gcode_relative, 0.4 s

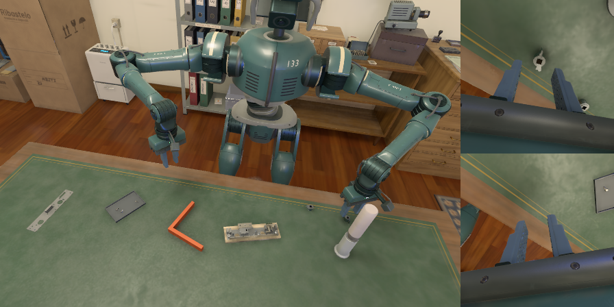R 372 -300 131, 1 1 -100, 77 -64 0, 29. L 385 340 44, 0 0 -100, 44 -90 0, 42. Base. Camera 999 -20 796, -73 -9 -68, -17 98 6

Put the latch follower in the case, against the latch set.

T2 G91 G1 X2.3 Y0.6 Z0.0 A0.0 B0.0 C6.2 S26.3
